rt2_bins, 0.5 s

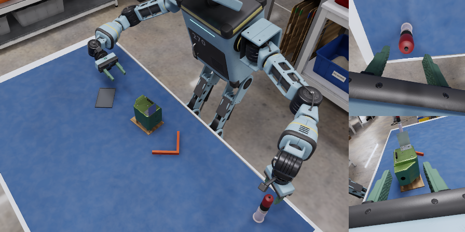R 508 -202 218, -4 97 -23, 100 4 0, 60. L 412 706 246, 1 1 -100, -34 -94 -1, 62. Base. Camera 1017 867 1329, -40 -48 -78, -78 63 1

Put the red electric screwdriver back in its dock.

1 128 128 128 128 128 128 116 128 128 128 128 128 128 110 128 128 128
